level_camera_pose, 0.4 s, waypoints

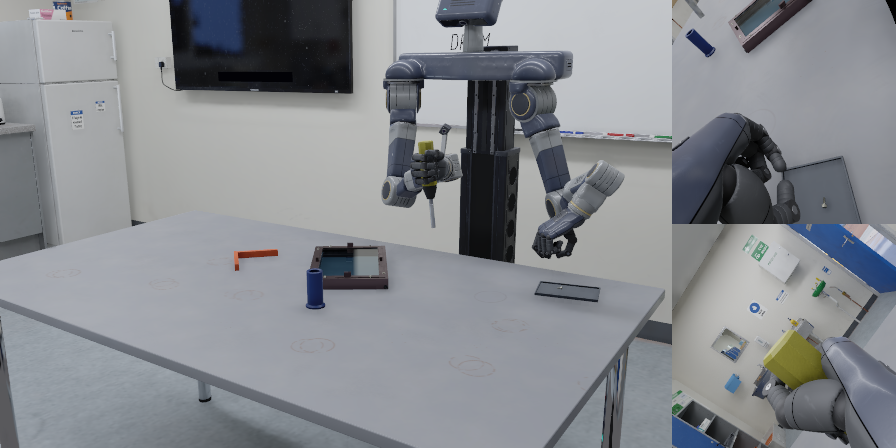R 235 263 1627, 23 -14 -96, -97 -7 -22, 0, tips 36 65 102, 20 35 71, 5 33 71, -9 29 67, -21 29 64. L 532 519 1654, 8 99 8, 99 -7 -12, 2, tips 17 -35 107, 18 -60 108, 6 -44 74, -10 -40 66, -21 -39 60. Base. Camera 602, -1 24 97, 100 2 0
R559566657523486404403493478000t500500500i500500500m500500500r500500500l500500500 L633630663508599508599493488002t500500500i500500500m500500500r500500500l500500500 B500500500

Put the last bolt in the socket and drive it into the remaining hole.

R559565657523486404403493478000t498506496i502510484m500512487r499514484l499512481 L634633664519598511580491440001i499500500r500500499
